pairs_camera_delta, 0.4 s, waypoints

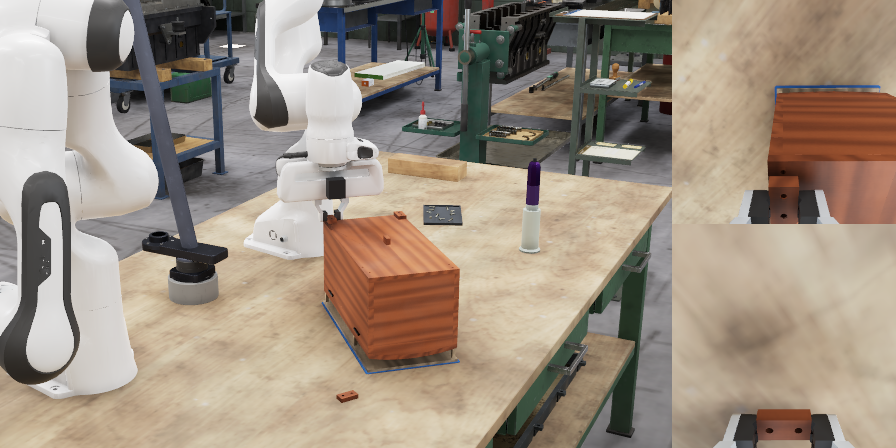R -494 343 1271, 1 95 31, -46 -27 84, 30. L -10 -19 1848, 1 95 32, 97 -9 23, 16. Camera 757, -1 -95 -32

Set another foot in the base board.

R: position x=+0 y=+0 z=+0 grip=-30 | L: position x=-1 y=+5 z=+6 grip=-16
